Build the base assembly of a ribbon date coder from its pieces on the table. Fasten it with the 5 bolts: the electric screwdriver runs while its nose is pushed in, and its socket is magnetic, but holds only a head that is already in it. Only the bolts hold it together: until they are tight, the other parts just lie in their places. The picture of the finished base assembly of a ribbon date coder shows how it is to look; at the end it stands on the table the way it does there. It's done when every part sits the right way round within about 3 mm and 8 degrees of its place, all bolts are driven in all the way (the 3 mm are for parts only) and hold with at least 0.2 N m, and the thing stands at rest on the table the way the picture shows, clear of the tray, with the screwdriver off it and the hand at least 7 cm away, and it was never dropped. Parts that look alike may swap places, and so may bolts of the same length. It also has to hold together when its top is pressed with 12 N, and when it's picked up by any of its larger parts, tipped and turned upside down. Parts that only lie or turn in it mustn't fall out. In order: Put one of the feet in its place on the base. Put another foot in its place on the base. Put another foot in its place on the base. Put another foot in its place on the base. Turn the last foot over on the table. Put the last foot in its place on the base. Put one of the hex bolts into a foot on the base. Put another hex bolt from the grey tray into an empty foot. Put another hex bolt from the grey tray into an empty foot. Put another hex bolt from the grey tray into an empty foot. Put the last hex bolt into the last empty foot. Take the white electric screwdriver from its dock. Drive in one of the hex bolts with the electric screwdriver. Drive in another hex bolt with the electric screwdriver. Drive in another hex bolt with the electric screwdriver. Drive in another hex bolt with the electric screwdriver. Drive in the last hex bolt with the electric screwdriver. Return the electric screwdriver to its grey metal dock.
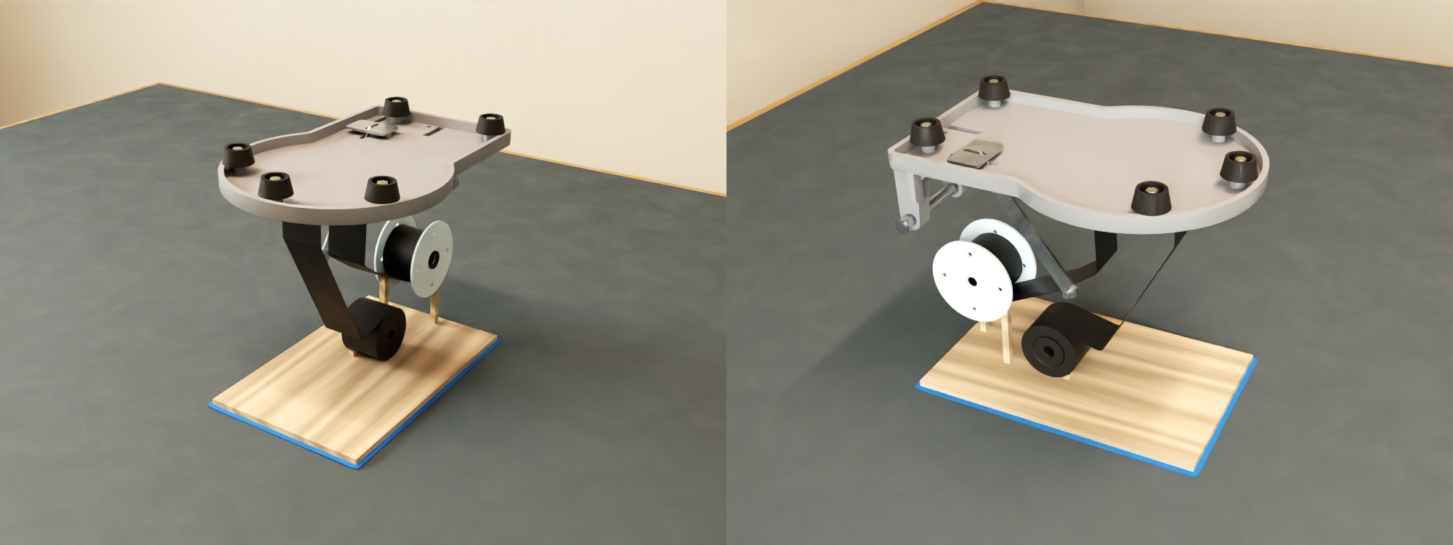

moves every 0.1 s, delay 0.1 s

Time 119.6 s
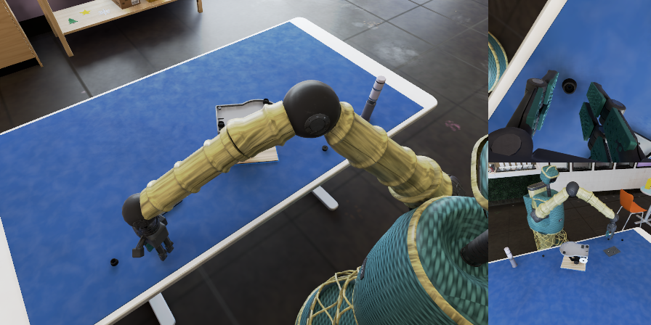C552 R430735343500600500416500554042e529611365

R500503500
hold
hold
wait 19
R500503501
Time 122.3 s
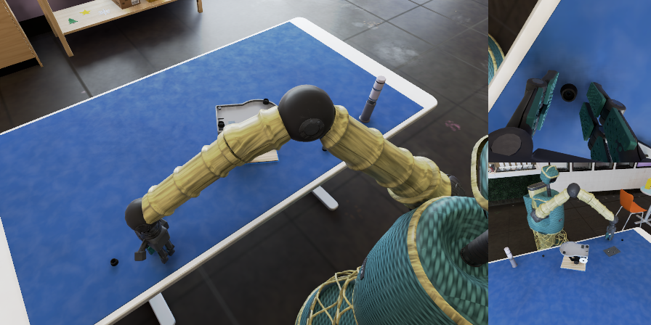C552 R430740343500600500416500554042e527613365

R500503499
R500503500
hold
hold
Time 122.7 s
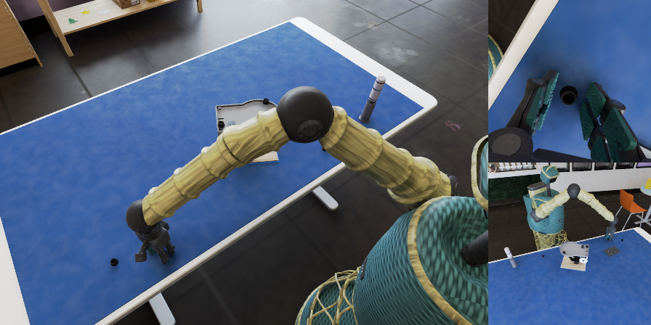C552 R430742343500600500416500554042e526614365

R500500500500500500469
hold
hold
hold
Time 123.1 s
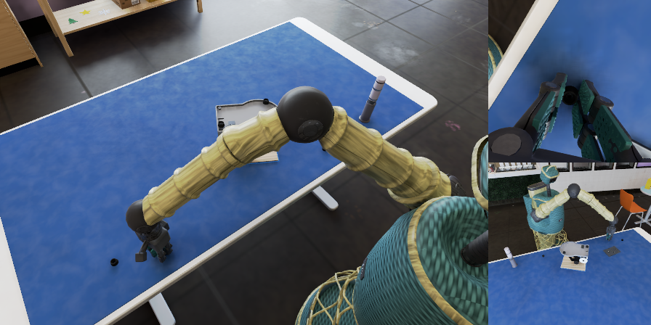C552 R430742343500600500416500554020e526614365

hold
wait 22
R500499500
R501493500
R501484500
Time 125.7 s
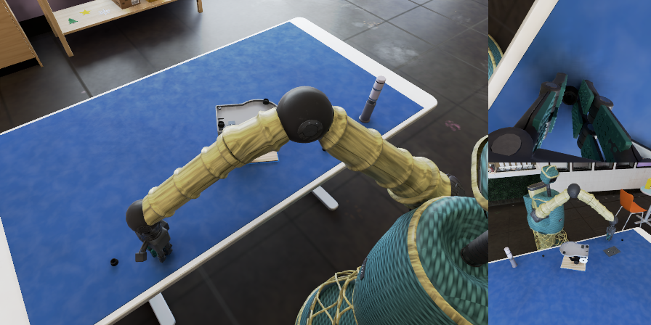C552 R430742343500600500416500554019e526614365

R501471501
R501461504
R503455511500499500500
R505451517500498500500
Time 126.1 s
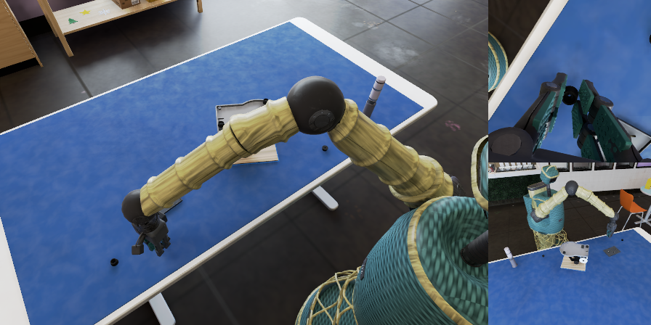C552 R431728344499600500415500553019e531609366

R507451522500497499500
R509453526500495499500
R511458530500493500500
R513462535500491500500
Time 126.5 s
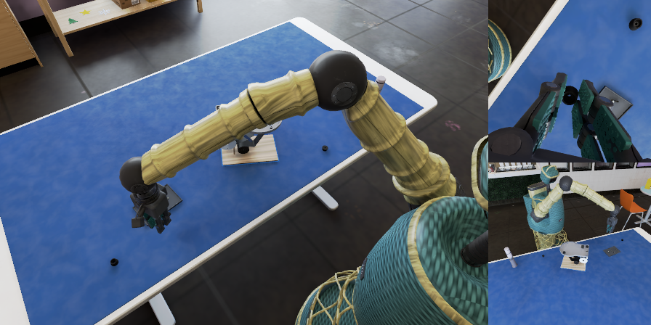C552 R434707354499600500412500548019e540599373

R514465538500490499500
R515469540500490499500
R516473543500490499500
R517475544500490500500
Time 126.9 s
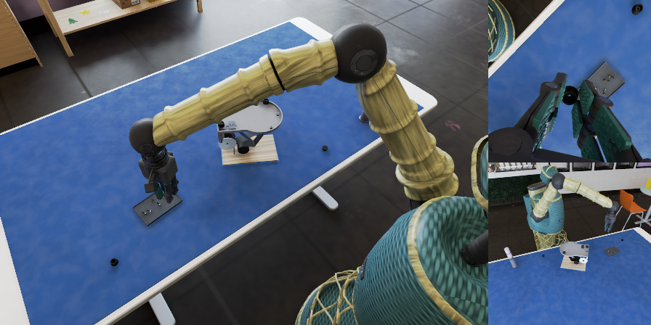C552 R441693371499600499406500535019e551592386

R517478546501490500500
R516480546501490500500
R516483547500490499500
R517486548500489499500
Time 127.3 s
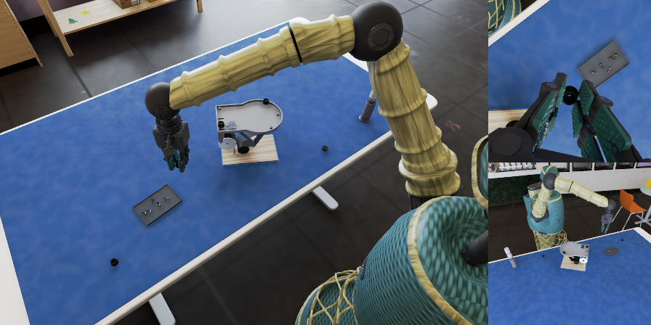C552 R448683391499600499402499520019e561589400

R517488548500489500500
R517489547501490500500
R518492548501490499500
R519495549500490499500
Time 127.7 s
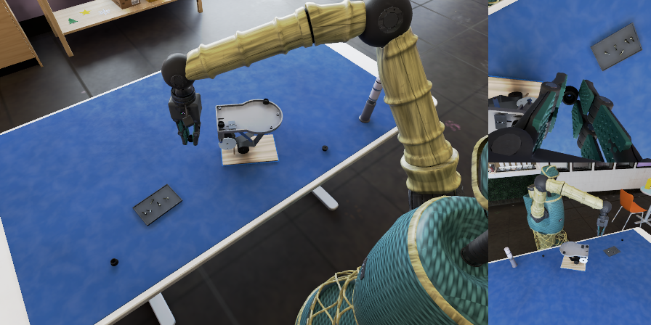C552 R456678412499600499400499504019e571589414

R520497550500491500500
R519499551501492500500
R518502550501493500500
R517507549500495500500
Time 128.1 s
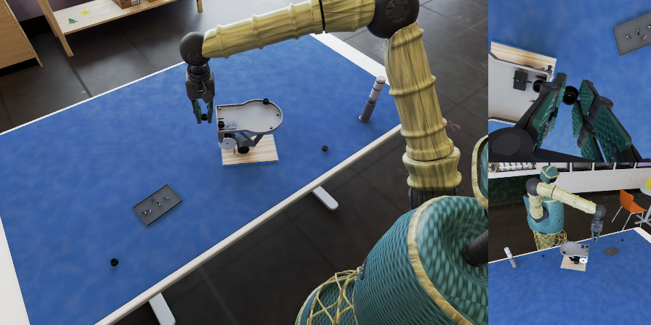C552 R464678434499600499400499490019e580592428

R517514547
R517519543
R513523532501499499500
R508523520
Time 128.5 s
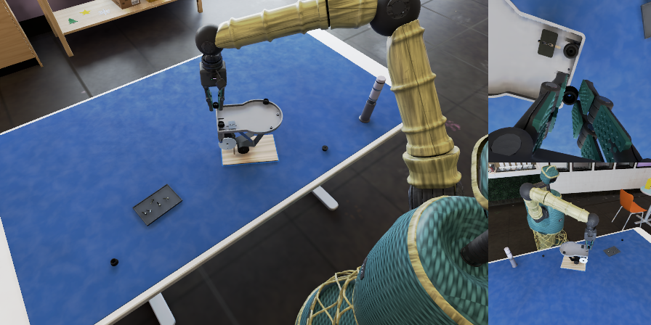C552 R471684454499600499401499487019e587597439

R504519510501500500500
R502512503
R502506500
hold
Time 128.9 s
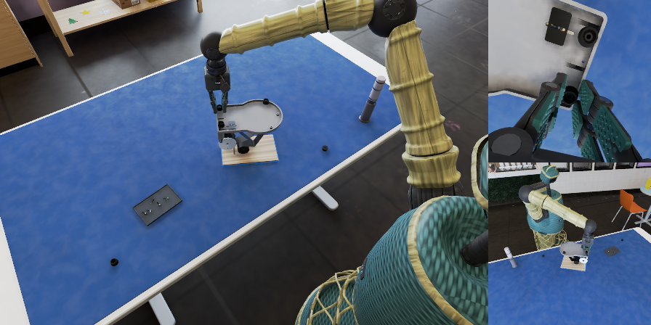C552 R473692458500600499401500486019e587599442

hold
hold
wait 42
R499499502
R498499506
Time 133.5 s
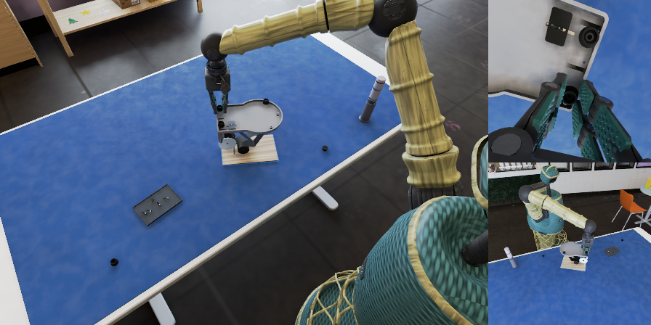C552 R473692458500600499401500486019e587599442

R499501509
R499503508
R500503505e501505505
R500503502
